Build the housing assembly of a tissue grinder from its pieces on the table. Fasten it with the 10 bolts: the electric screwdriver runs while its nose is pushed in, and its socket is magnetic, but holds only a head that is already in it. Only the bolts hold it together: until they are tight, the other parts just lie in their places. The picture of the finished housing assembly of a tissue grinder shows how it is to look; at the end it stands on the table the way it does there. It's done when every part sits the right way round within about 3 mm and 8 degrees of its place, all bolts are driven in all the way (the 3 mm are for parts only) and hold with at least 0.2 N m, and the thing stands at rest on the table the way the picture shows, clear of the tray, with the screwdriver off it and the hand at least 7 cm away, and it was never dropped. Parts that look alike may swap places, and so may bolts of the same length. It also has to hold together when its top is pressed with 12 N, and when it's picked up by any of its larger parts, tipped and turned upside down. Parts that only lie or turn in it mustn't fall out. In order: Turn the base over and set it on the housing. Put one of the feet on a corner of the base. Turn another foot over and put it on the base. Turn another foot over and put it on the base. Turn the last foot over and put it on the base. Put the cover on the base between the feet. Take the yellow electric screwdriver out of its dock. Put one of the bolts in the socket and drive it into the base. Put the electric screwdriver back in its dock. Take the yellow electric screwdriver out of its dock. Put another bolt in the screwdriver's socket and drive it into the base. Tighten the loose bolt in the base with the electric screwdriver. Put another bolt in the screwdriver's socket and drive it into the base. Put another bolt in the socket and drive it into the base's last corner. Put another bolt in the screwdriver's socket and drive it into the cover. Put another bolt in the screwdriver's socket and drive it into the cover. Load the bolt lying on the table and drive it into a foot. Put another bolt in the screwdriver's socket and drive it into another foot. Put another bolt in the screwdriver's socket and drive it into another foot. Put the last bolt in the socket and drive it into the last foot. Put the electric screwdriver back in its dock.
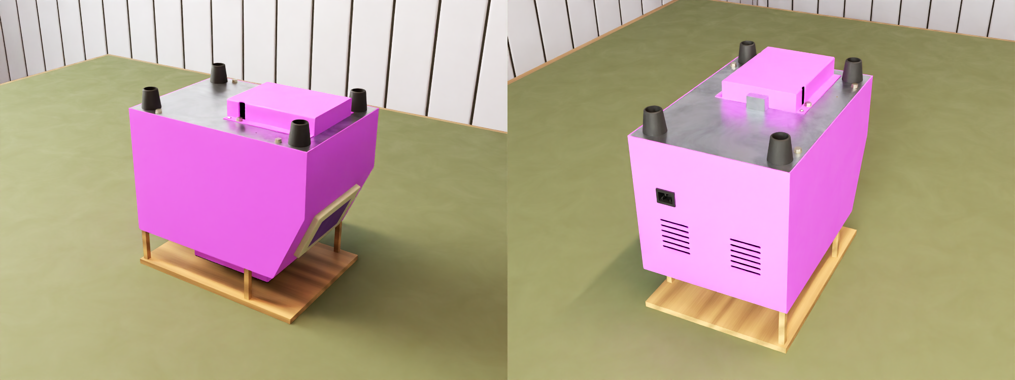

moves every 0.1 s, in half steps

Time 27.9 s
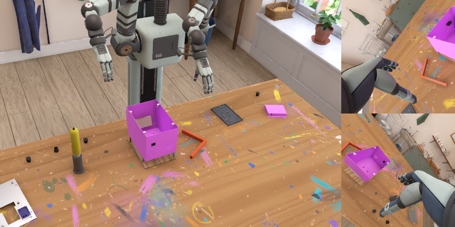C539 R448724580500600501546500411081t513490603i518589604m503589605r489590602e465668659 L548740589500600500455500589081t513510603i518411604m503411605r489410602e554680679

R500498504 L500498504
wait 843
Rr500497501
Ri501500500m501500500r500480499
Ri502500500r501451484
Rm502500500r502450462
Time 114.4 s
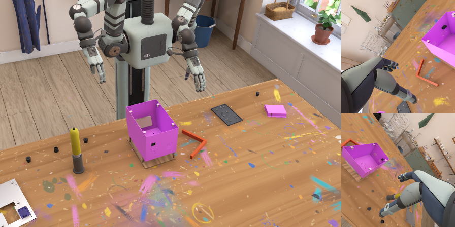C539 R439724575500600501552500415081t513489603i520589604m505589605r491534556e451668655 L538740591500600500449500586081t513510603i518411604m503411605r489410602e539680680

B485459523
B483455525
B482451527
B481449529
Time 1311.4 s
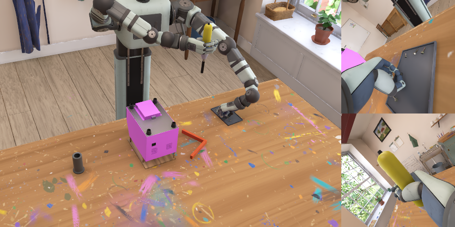C539 R558690595593497535535499406000t511546597i518540604m503535602r490536600e443665617 L586810622489599501599511488000t515466589i516455590m506462553r492464547e583732667

hold
L496496504
hold
hold
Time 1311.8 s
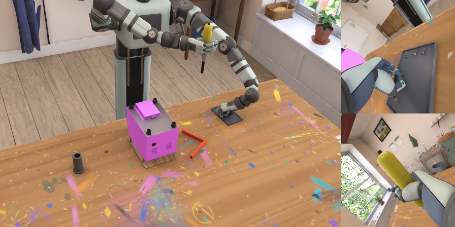C539 R558690595593497535535499406000t511546597i518540604m503535602r490536600e442665617 L586810622489599501599511488000t515466589i516455590m506462553r492464547e583731667

Rt502516491 L496494502
L496492502
L496490504t500496499i501504498
L496484504
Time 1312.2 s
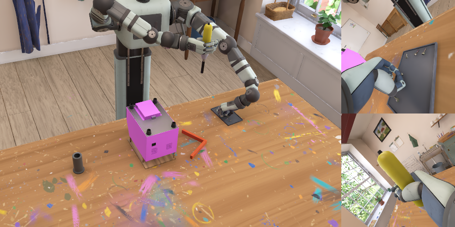C539 R558690595593497535535499406000t511546597i518540604m503535602r490536600e442665617 L586809622489599501599511488000t515466589i516455590m506462553r492464547e583730667

L496478504
L496474504i501505497
L496470502
L494476503
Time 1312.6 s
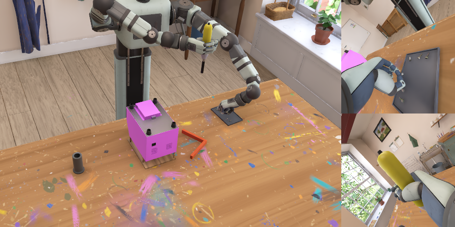C539 R558690595593497535535499406000t511546597i518540604m503535602r490536600e442665617 L586804622489599501599511488000t515465589i516455591m506462553r492464547e585725667

hold
hold
hold
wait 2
L496496502t501496498
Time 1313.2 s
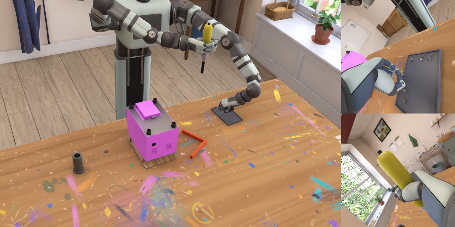C539 R558690595593497535535499406000t511546597i518540604m503535602r490536600e442665617 L586803622489599501599511488000t515465589i516455591m506462553r492464547e585724667

hold
hold
hold
Rt502515492
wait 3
Rm501496498
hold
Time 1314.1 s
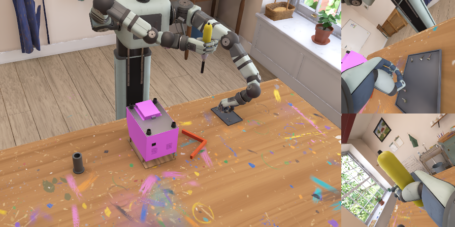C539 R558690595593497535535499406000t511546597i518540604m504535602r490536600e442665617 L586803622489599501599511488000t515465589i516455591m506462553r492464547e585724667

hold
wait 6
L496494504
L496482504
L496468504
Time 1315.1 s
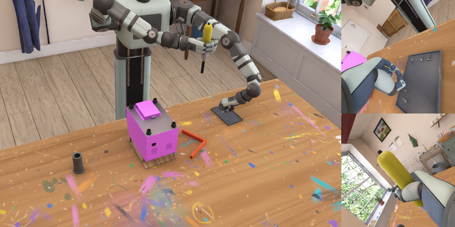C539 R558690595593497535535499406000t512546598i518540604m504535602r490536600e442665617 L586802622489599500599511488000t515465589i516455591m506462553r492464547e585723667

L496456504504498500500
Rr501498499 L496448504506494499500
L497448506510488501500
L497456508514482500500
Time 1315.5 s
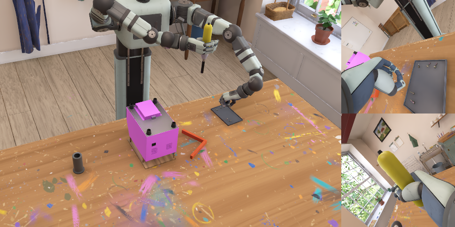C539 R558690595593496535535499406000t512546598i518540604m504535602r491536600e442665617 L587792623489599504599511493000t515465589i516455591m506462553r492464547e587714668

L497470510518478500500
L497478510522474500500
L497480510522472500500
L497480510520472500500
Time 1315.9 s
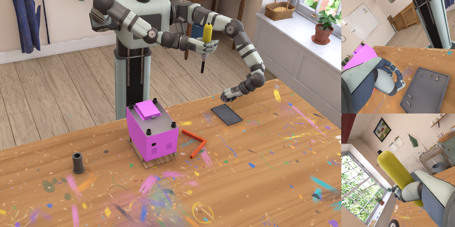C539 R558690595593497535535499406000t512546598i518540604m504535602r491536600e442665617 L587787625487598517599511513000t515465589i516455591m506462553r492464547e588708669

L499482510520474502500
Ri498484491 L499482508523474504500
L496482504521472506500
Rt501516491 L494482503519472506500
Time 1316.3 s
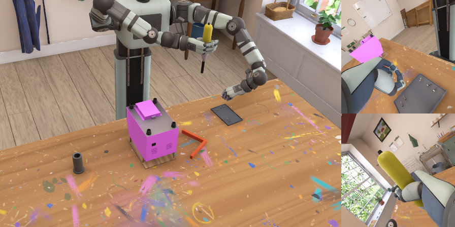C539 R558690595593497535535499406000t512546598i518539603m504535602r491536600e442665617 L587783626479593529593510535000t515465589i516455591m506462553r492464547e590707672

Ri498485492 L494482501521472506500
L496482500521474508500
L496482500519474508500
L496484500517474508500
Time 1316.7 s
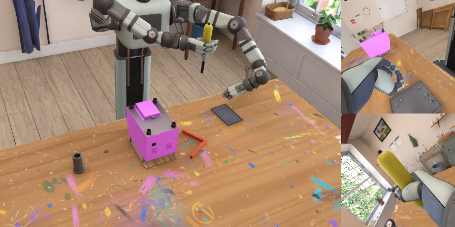C539 R558690595593497535535499406000t512546597i518539603m504535602r491536600e442665617 L586779626467587538584508554000t515465589i516455591m506462553r492464547e592707675

R498496502 L494484499517474510500
L494484499517474512500
L494484497513476513500
L491484495513478511500
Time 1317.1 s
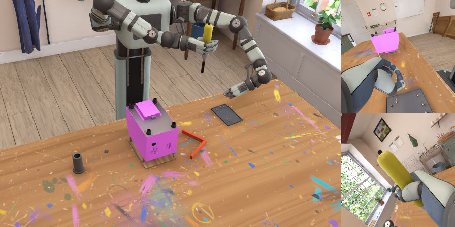C539 R558689595593497535535499406000t512546597i518539603m504535602r491536600e443665617 L585776625453578540571507570000t515465589i516455591m506462553r492464547e594709679

L491484495513478511500
L491484495511478513500
L491486495511478513500
R496498502i498485493 L493486495511478513500
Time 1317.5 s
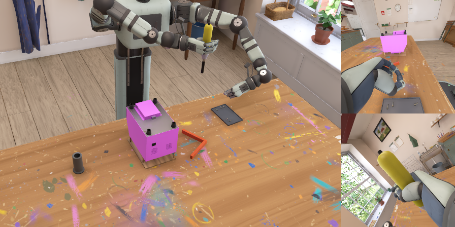C539 R558689595593497535535499406000t512546597i518539603m504535602r491536600e443665617 L584773623439570538558506581000t515465589i516455591m506462553r492464547e596710682

L491488495511480511500
Ri498484492 L491488495509482511500
Rr500499499 L491488495505484510500
L494490497503488508500
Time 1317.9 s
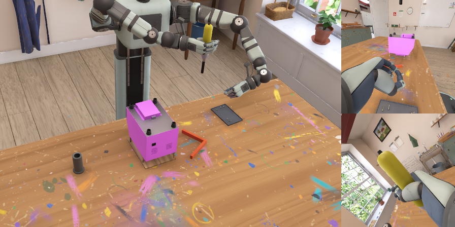C539 R558690595593497535535499406000t512546597i518541604m504535602r491536600e443665617 L582771622429561534546504589000t515465589i516455591m506462553r492464547e597711686

L494492497503488508500
L493494495505490508500
L491492495503490508500
Ri498483491r499500500 L491492495503490508500
